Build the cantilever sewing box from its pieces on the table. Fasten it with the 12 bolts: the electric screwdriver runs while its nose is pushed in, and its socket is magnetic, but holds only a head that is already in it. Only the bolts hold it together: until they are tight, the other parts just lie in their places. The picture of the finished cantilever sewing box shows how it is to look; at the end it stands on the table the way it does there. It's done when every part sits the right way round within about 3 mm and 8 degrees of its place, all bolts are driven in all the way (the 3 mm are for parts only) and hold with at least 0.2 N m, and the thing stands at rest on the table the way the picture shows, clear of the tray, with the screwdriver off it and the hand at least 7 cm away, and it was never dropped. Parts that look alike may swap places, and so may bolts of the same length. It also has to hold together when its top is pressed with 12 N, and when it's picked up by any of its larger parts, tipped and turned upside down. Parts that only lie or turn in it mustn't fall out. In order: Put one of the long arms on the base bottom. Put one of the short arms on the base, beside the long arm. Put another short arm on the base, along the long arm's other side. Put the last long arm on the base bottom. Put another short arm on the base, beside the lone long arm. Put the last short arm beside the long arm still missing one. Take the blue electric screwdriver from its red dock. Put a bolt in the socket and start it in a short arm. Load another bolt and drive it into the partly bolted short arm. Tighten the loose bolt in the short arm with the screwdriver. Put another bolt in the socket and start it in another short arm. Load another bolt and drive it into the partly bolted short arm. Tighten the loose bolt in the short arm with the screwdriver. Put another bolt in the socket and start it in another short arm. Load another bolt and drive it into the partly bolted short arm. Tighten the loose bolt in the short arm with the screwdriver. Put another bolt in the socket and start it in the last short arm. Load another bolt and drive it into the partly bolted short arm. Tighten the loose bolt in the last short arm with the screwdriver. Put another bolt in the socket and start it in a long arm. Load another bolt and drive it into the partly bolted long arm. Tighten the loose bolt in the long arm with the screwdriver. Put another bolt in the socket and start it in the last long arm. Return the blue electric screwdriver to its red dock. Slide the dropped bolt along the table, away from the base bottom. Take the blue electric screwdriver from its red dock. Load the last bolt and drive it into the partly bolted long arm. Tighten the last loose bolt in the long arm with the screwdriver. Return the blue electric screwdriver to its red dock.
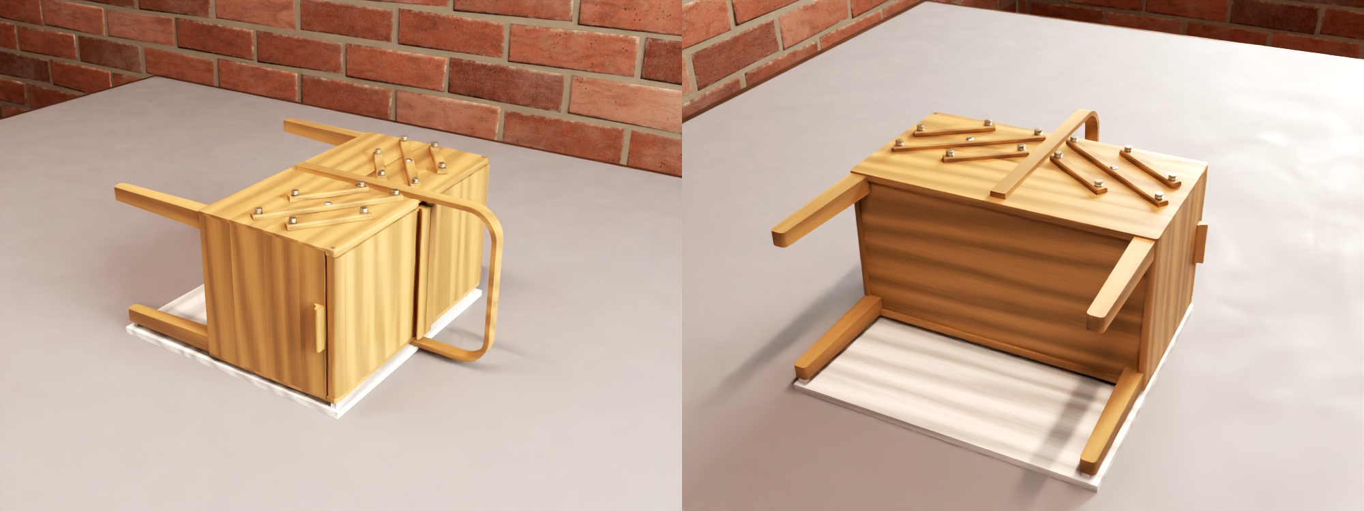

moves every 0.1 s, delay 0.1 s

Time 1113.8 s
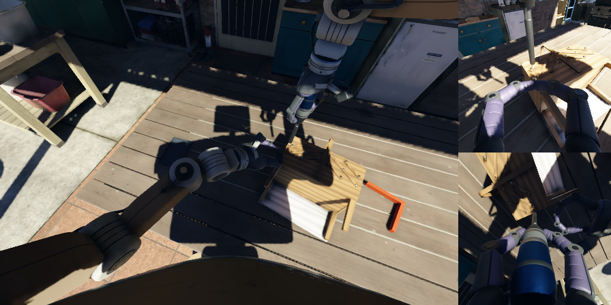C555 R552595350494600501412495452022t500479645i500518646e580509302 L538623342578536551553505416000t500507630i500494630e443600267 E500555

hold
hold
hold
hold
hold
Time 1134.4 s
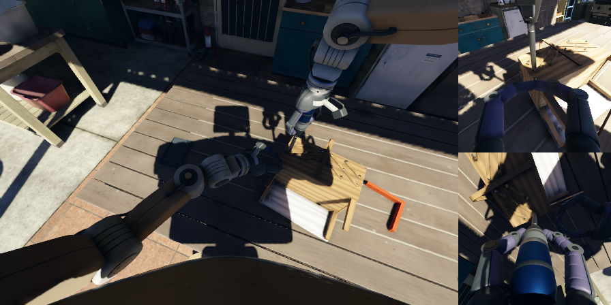C555 R554605349493600501412494452022t500480645i500519646e584515303 L538629341578536551553505416000t500507630i500494630e444600266 E500555

hold
R499500498
R499499498
hold
hold
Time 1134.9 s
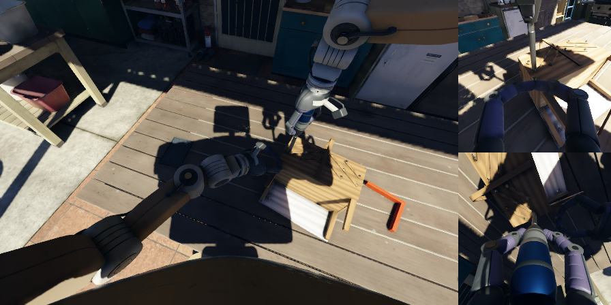C555 R554605349493600501412494452022t500480645i500519646e584515303 L538629341578537551553505416000t500507630i500494630e444600266 E500555

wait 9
R500497498 L501497499501500498500
R500492498 L502495499503501495500
R499486498 L503494498504501493500
R499480498 L503493498504500493500
R499472497 L504492498505499492500e501499501
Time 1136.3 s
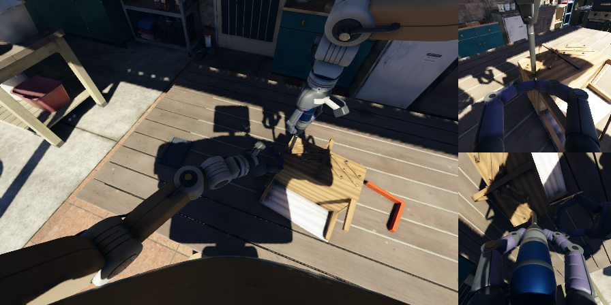C555 R554603348493600501412495452022t500479645i500519646e584513303 L540628341580530552553505415000t500507630i500494630e444601265 E500555

R498464497 L505491499506500490500
R488464495 L496490497506500489500e494501501
R474470491 L484489493507500488500
R462481487499500499500 L473491490506500490500
R456492485 L468492487505500492500
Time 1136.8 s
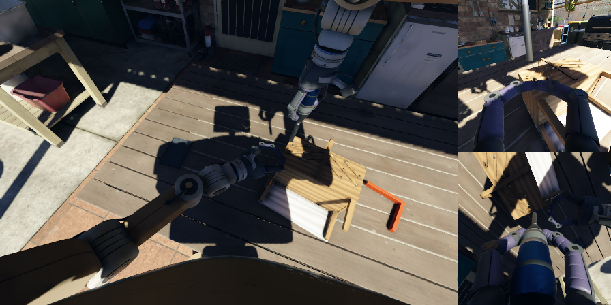C555 R549588347493600501412495452022t500479645i500519646e580505300 L539624340583511554554504416000t500507629i500494630e441602263 E500555

R456498484e467497499 L467494488504500494500
R461499485 L471496490502500496500
R469499487 L479496493501501497500
R479498491499500500500e481499499 L488496497
R490499495 L496497501501500499500
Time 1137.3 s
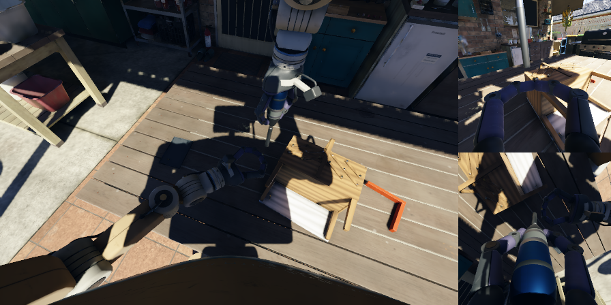C555 R529586340494600500412495452022t500480645i500519646e567503300 L525620335584500554554503416000t500507629i500494630e430605256 E500555

R496498497500500500500 L502498502
R500498498 L506498502
L508497502
L505498501
hold
